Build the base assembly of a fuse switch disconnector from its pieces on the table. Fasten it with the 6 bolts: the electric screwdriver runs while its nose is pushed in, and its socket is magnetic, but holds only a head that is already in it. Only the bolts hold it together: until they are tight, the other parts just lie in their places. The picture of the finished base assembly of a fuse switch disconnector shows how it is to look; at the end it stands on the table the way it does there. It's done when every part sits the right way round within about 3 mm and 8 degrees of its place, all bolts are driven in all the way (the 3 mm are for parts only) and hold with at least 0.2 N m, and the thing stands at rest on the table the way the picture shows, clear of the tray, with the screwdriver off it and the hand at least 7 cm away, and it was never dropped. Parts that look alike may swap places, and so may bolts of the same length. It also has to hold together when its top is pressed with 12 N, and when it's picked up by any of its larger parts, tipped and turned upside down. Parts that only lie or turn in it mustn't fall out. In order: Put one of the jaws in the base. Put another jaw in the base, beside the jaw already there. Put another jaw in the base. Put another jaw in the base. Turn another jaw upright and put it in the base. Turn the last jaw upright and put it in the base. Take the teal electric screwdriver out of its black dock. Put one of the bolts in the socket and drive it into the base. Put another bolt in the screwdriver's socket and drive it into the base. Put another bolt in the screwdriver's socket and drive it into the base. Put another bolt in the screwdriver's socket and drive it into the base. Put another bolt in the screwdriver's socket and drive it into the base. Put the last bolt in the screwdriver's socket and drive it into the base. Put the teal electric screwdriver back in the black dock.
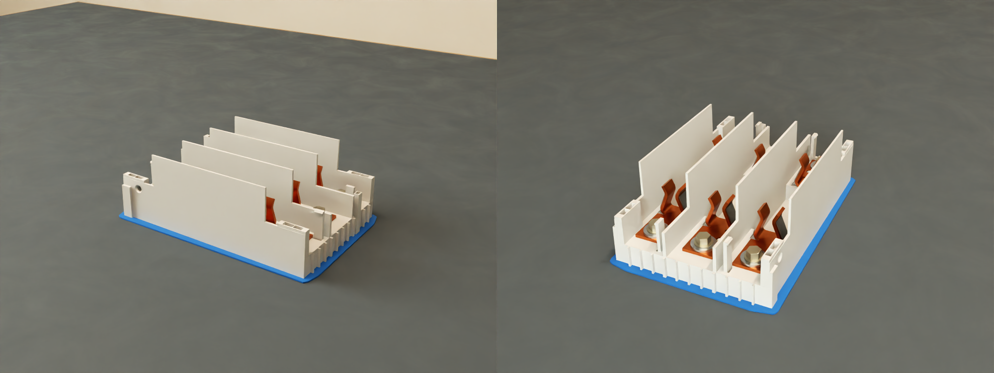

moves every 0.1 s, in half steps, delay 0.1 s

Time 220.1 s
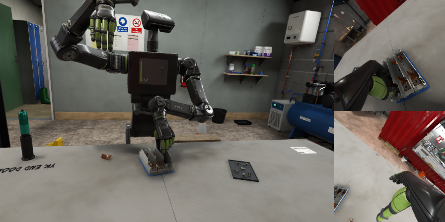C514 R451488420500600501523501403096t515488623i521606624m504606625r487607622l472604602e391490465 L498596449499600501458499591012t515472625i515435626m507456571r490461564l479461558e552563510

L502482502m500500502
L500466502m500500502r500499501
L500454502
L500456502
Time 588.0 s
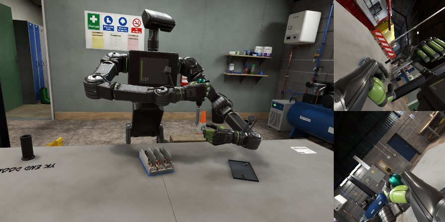C514 R544521471557491582581487443000t535564603i520538568m505537568r491533563l478531561e423528460 L544567461424486564565501576009t518470606i518436607m506456574r490460566l479461560e577554518

hold
hold
Rm500508487r499511490
hold
hold
hold
Rm501508487
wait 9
Rm500508487
hold
hold
hold
Rl499510486
hold
hold
hold
hold
hold
Rm499508487
hold
hold
hold
Rl500510487
Rm500508487
hold
Lt500504500i500496500
R488498499 L500498500496500496500t500505500
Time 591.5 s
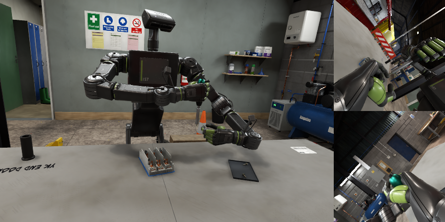C514 R544521471557491582581487443000t535564603i520538568m505537568r491533563l478531561e423528460 L544567461424486564565501576009t518470606i518436607m506456574r490460566l479461560e577554518

R478502496500500502500m501508487r498510489 L505500494491500489500
R463508491504500504500 L511500487484500480500
R445514487506500505500 L516500481477500470500
R429522483505498507500r499511490 L522500476469500461500
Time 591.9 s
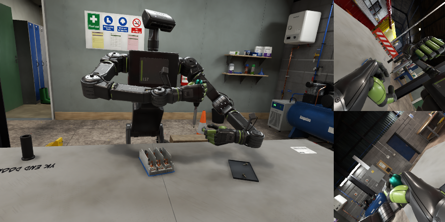C514 R540522470557491582581489442000t535564603i520538568m506537568r490532563l478531561e419528460 L545568460424497565565501576015t518474606i518432607m506456574r490460566l479461560e577551516

R419526483505498507500 L525500472464500457500e524454482
R417526482507498507500e435486510 L527500470462500456500
R417526482507498507500 L527500472462500456500
R419524481505498507500 L525502472462498454500
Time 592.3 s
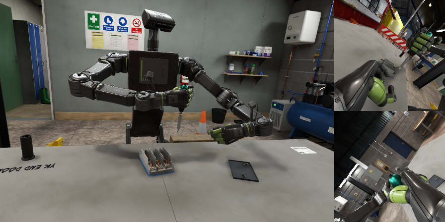C514 R522528465557489581582497442000t535564603i520538568m506537568r491532563l478531561e401526462 L552570452430540559565501576015t518474606i518432607m506456574r490460566l479461560e583540513

R421530481507498509500 L524504474462498454500
R427532483505498507500m500508487 L524502474462500454500
R437534486506498505500 L522504474462500456500
R455540492504498504500 L527510470464500459500
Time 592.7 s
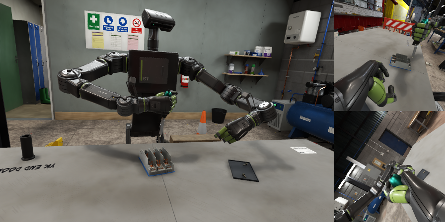C514 R507534461557487581582504443000t535564603i520538568m506537568r491532563l478531561e392525465 L558572446447572545565500576015t518474606i518432607m506456574r490460566l479461560e588537516

R470542495 L533518467467498461500
R486544499500500502500 L540530461471498465500
R494542501 L544542456473500469500
R497534506r499511491 L545548452476500474500
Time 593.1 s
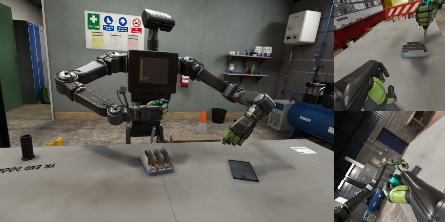C514 R500544459557486581582507443000t535564603i520538568m506537568r491532563l478531561e389528467 L566578438472593524564499577015t518474606i518432607m506456574r490460566l479461560e590535518

R497528506 L547552450476498474500
R497522506m499508487 L542550454478498474500
R498516504 L538544459482498478500
R500510504 L529532470485500485500
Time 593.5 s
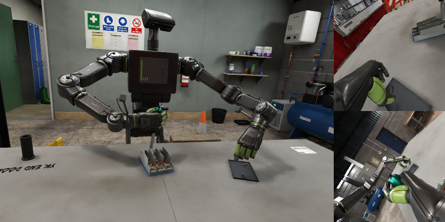C514 R500551460557486581582507443000t535564603i520538568m505537568r491533563l478531561e390531468 L577589426491599508564499577015t518474606i518432607m506456574r490460566l479461560e586537514

R500506502 L518522482491500489500
L507510491495500493500
R498498502 L500502498
Rm500508487
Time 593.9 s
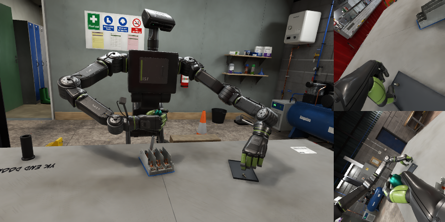C514 R500553460557486581582507443000t535564603i520538568m505537568r491533563l478531561e391533468 L582595421500600501564500577015t518474606i518432607m506456574r490460566l479461560e583537510

hold
hold
hold
hold
Rm501508487
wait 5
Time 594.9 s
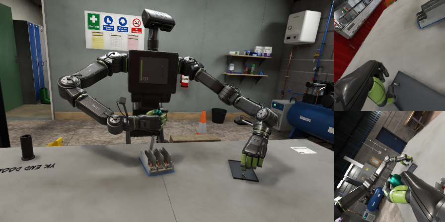C514 R500553460557486581582507443000t535564603i520538568m506537568r491533563l478531561e391532469 L583595421500600501564500577015t518474606i518432607m506456574r490460566l479461560e583537510

hold
Rm500508487
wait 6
R500500502m499508487
R502502502498498500500
R502504502
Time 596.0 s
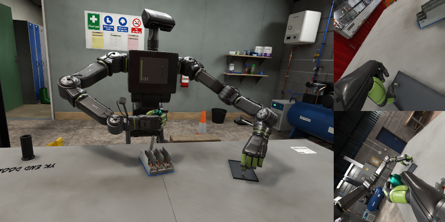C514 R500554460557486581582507443000t535564603i520538568m505537568r491533563l478531561e391533468 L583595421500600501564500577015t518474606i518432607m506456574r490460566l479461560e583537510

R500504502r498511490
R500502502
hold
Rm500508487
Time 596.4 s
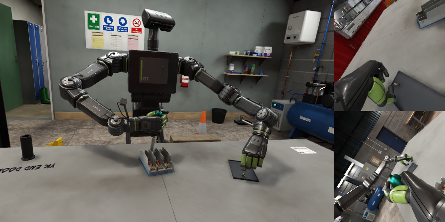C514 R501554460557487581582507444000t535564603i520538568m505537568r490533563l478531561e392533468 L583595421500600501564500577015t518474606i518432607m506456574r490460566l479461560e583537510

R498500502
hold
Rr499511490
hold
R498498500l500510488
Rm501508487
R500498498
hold
R500498500
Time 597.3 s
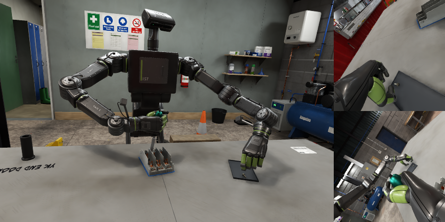C514 R501555459557487581582507444000t535564603i520538568m506537568r491533563l478531561e392533468 L583595421500600501564500577015t518474606i518432607m506456574r490460566l479461560e583537510

R500498500
R500498498
R500498498
R500498498m500508487
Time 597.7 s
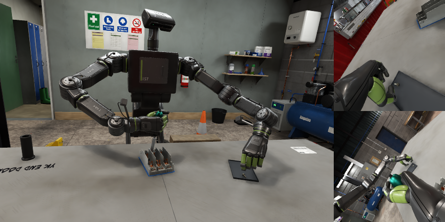C514 R501555459557487581582507444000t535564603i520538568m506537568r491533563l478531561e393533468 L583595421500600501564500577015t518474606i518432607m506456574r490460566l479461560e583537510

R502496500
hold
R495494506494500497500
R489494513491500493500
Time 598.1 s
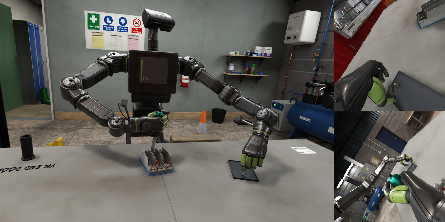C514 R502555458557486581582507444000t535564603i520538568m506537568r491533563l478531561e393533468 L583595421500600501564500577015t518474606i518432607m506456574r490460566l479461560e583537510

R484496519487500489500m499508487
R482498522485500489500l499510487
R480500520485502489500
R478500520487500489500
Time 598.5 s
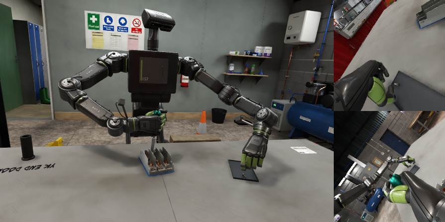C514 R499555462557489582582498443000t535564603i520538568m505537568r491533563l478531561e390535470 L583595421500600501564500577015t518474606i518432607m506456574r490460566l479461560e583537510

R480500518489500491500
R487498515491500491500
R491498507m500508487
R496498504496498500500
